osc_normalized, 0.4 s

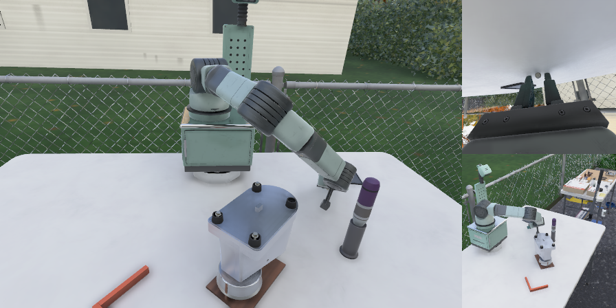R 152 410 22, -70 30 -64, -40 -92 0, 24. Camera 923 -43 551, -89 10 -45, 9 100 4

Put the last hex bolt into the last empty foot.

[0.001, -0.005, -0.020, 0.000, 0.000, 0.000, 1.00]
